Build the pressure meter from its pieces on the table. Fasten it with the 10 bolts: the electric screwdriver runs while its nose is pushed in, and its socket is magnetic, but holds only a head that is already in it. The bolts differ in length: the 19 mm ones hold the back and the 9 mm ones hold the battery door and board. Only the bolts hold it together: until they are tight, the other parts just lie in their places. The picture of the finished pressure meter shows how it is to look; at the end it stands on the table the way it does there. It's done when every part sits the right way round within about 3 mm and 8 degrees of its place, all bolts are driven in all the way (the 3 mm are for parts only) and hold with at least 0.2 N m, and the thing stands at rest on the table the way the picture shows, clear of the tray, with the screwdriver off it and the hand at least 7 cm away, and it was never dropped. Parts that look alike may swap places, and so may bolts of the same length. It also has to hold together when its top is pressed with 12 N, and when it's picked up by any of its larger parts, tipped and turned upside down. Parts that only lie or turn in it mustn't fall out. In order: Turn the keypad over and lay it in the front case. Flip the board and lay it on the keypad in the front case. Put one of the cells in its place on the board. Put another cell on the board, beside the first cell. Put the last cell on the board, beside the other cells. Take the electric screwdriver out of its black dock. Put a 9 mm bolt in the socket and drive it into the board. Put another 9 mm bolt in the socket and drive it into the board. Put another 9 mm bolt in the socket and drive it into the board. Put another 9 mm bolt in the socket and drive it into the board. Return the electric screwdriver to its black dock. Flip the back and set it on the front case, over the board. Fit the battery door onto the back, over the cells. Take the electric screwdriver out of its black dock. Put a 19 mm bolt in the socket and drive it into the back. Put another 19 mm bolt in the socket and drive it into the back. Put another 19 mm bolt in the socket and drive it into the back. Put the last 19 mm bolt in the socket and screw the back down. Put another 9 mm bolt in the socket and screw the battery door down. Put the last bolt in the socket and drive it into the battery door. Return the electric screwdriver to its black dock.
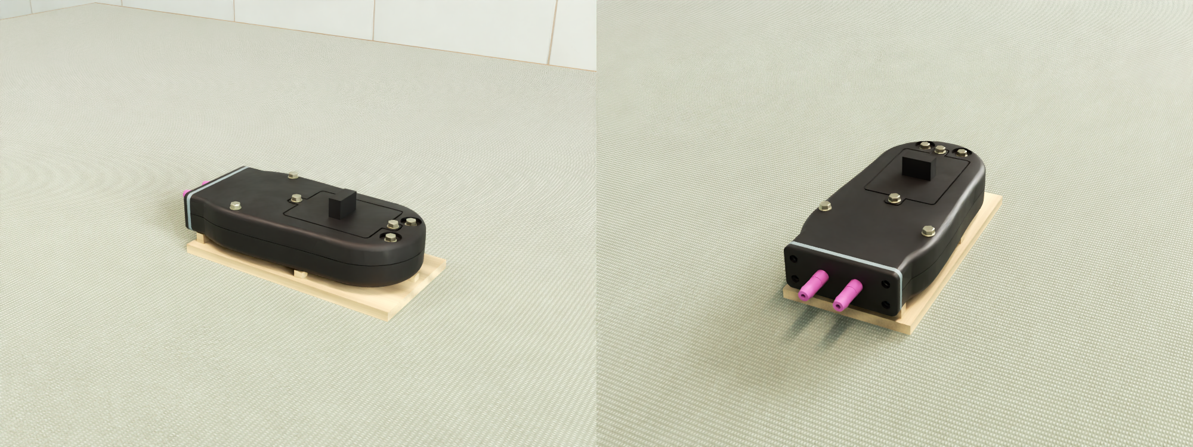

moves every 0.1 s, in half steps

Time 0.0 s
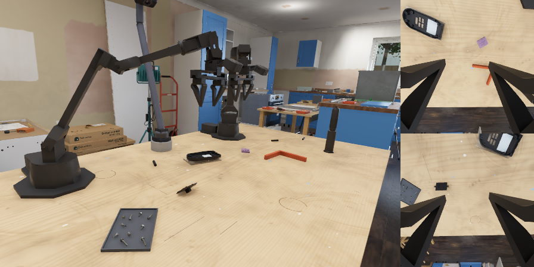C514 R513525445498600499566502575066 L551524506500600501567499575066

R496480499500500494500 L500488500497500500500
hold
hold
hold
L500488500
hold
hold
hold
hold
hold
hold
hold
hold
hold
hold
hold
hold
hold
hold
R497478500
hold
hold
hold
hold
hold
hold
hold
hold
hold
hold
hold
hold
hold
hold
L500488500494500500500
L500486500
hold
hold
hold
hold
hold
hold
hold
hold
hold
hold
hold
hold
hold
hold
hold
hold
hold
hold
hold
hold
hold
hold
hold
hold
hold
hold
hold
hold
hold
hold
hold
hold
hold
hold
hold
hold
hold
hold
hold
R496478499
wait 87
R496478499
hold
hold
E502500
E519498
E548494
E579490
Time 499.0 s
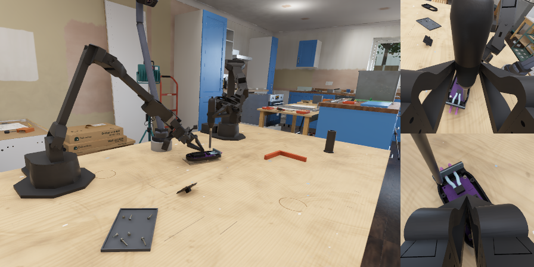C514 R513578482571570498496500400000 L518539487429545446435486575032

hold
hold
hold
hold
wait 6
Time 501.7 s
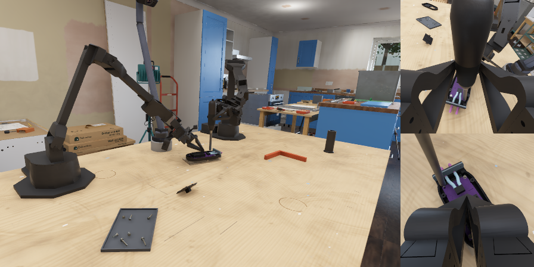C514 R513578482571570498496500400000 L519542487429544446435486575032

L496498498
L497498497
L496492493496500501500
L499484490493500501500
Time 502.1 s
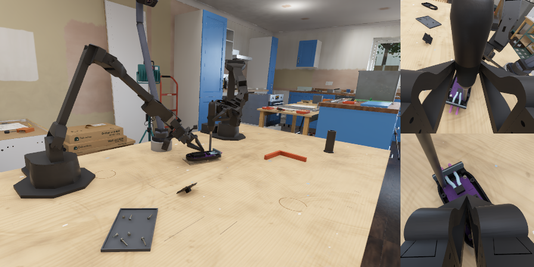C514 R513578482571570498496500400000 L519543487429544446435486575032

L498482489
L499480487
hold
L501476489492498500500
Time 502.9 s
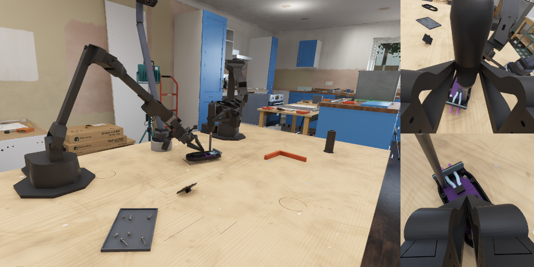C514 R513578482571570498496500400000 L519543488428543445435488575032

L504462523476498500500
L504462523476498500500
L504464523477498502500
L503466521479498503500
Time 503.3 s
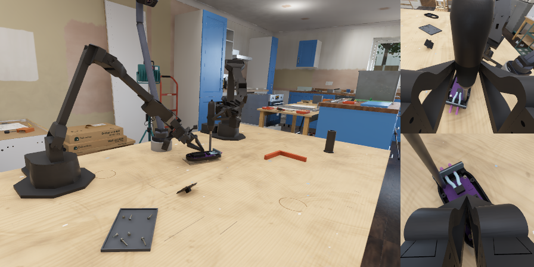C514 R513578482571570498496500400000 L519543491429539442435495576032

L503468519481498503500
L502468514483498502500
hold
hold
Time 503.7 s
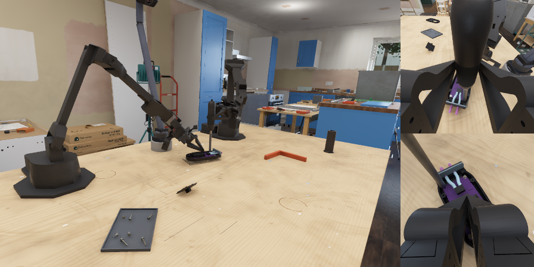C514 R513578482571570498496501400000 L519543493429536440435498576032

hold
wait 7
R499502501 L503478503494498503500
R497504500 L504492504497498500500
R497506500 L505504506501500499500
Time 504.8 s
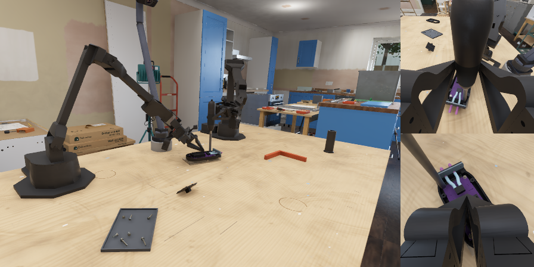C514 R513578482571570498496501400000 L519543493429536440435499576032

R496508498500500503500 L505514506503500497500
R495512497 L504522507506500497500
R493516498498500504500 L504530507507500496500
R492518497 L505536509509500495500
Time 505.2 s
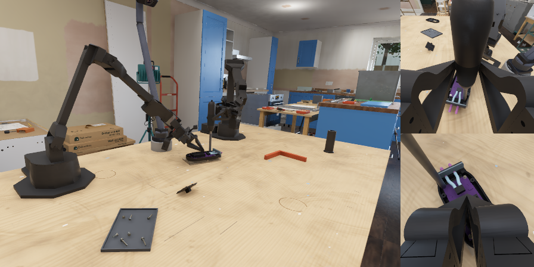C514 R513578482571570498496501400000 L519544494429536440435499576032

L505538509510500493500
L504538510
L504538510
hold
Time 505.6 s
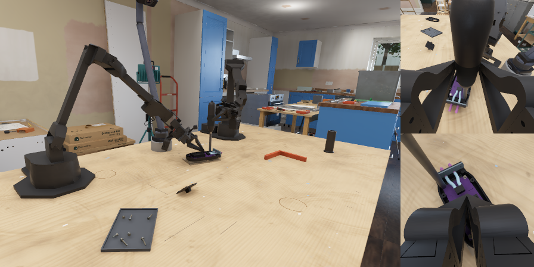C514 R513578482571570498496501400000 L519544494429537440435499576032

hold
L504538510
hold
hold
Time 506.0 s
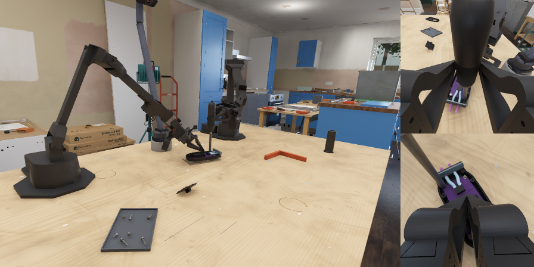C514 R513578482571570498496501400000 L519544494429537440435499576032

L504538510
hold
L504540510
hold
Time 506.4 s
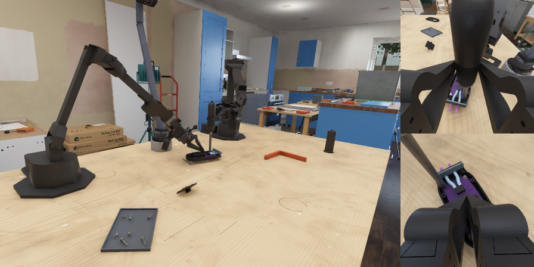C514 R513578482571570498496501400000 L519545494429537440435499576032

hold
hold
hold
L505540509
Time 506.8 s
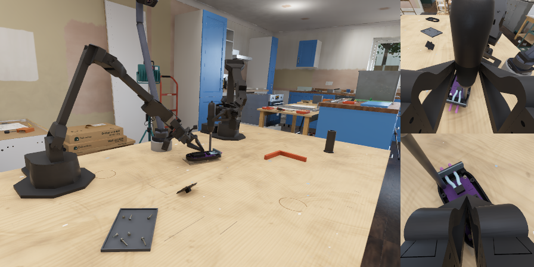C514 R513578482571570498496501400000 L519545494429537440435499576032

hold
hold
L505540509
hold
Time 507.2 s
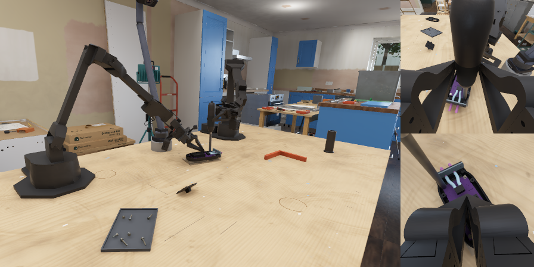C514 R513578482571570498496501400000 L519545494429537440435499576032

L505542509
hold
hold
hold
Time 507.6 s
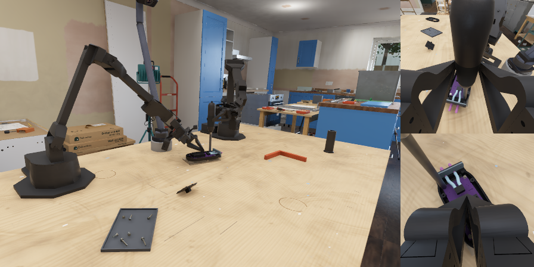C514 R513578482571570498496501400000 L519545494429537440435500576032

L504542507
hold
hold
L505542509
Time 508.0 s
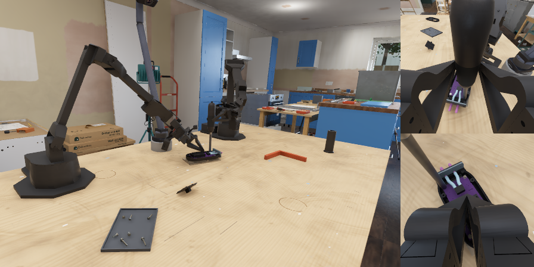C514 R513578482571570498496501400000 L519545494429537440435499576032

hold
hold
L504542510
hold
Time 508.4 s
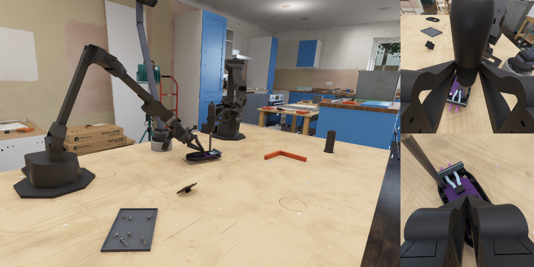C514 R513578482571570498496500400000 L519545494429537440435500576032

hold
hold
R493520495
R492520497500502506500
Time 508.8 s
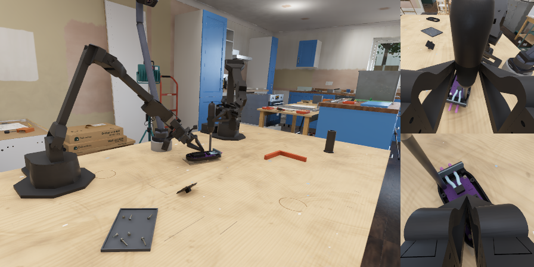C514 R513578482571570498496501400000 L519545494429537440435499576032

R492522497 L502542509
hold
hold
hold
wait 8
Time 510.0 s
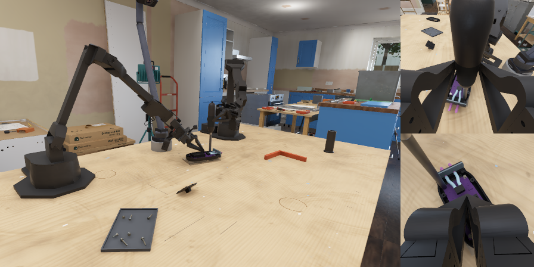C514 R513578482571570498496501400000 L519545494429536439435499576032

hold
hold
hold
hold
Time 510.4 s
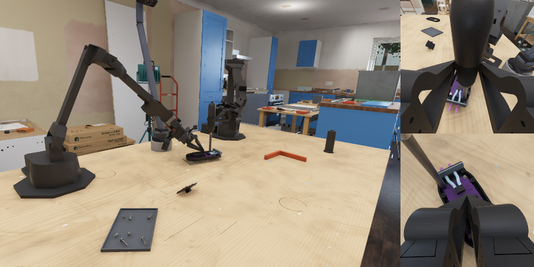C514 R513578482571570498496501400000 L519545494429536439435499576032

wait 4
L503524506506502495500
L503500500499502496500
L503478497495500497500
L503460495493500498500
L503442495489500499500
L502428493487500501500
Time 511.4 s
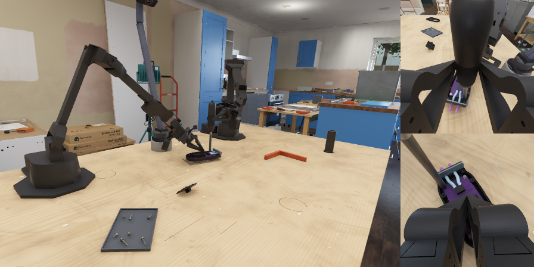C514 R513578482571570498496501400000 L519544494429537440435499576032

L502414493486498502500
L500402494
L500410497
L500426497
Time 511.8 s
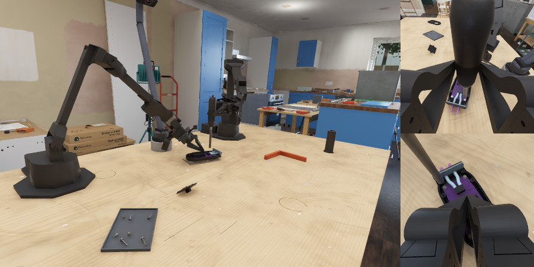C514 R513578482571570498496501400000 L519538493429536439435499576032

R497502500500502503500 L502440490490498501500
R501472504503502497500 L502452482493498501500
R497452505504500496500 L505446466494496503500
R488440505 L508436452494496503500
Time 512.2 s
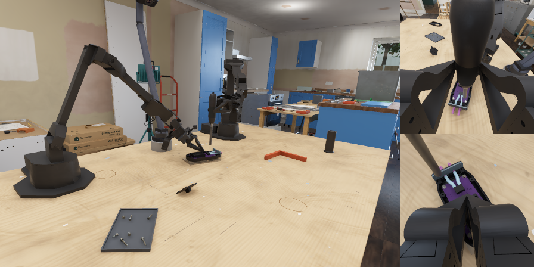C514 R512578482571571497496500400000 L520534492430536439434499575032

R480430505 L513422437496492504500
R476424503506500492514 L518406425496490504500
R482432495506502492509 L523392415496488504500
R494442481505506493500 L526386409496486504500
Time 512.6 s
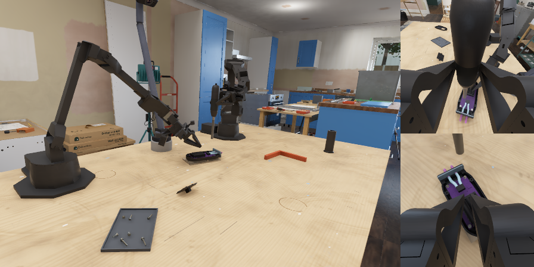C514 R509573482571571498496501400008 L521526484431535437432497573032

R512448460503512495500 L529386407498482504500
R529448436502518496500 L534388406500480506500
R539446409500526497500 L536398409500480506500
R543444386500532500500 L539410414497480505500
